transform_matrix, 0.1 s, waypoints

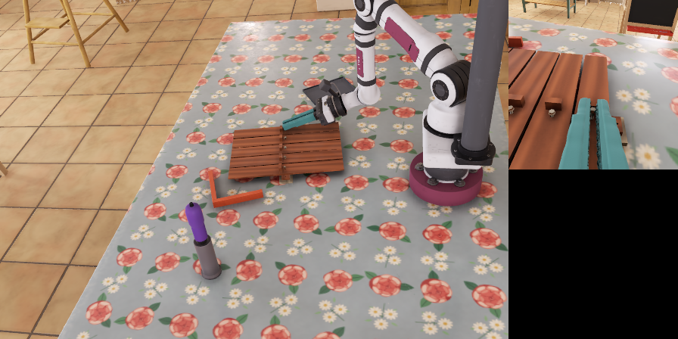R 430 -184 38, 93 16 -33, 17 -99 0, 6. Camera 111 1071 959, 26 -73 -64, -97 -22 -14
matrix: 0.320 0.171 0.932 0.430 0.055 -0.985 0.162 -0.184 0.946 -0.001 -0.325 0.038; gripper: 0.006

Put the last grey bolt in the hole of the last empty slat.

matrix: 0.321 0.167 0.932 0.429 0.049 -0.986 0.160 -0.185 0.946 -0.006 -0.324 0.036; gripper: 0.000
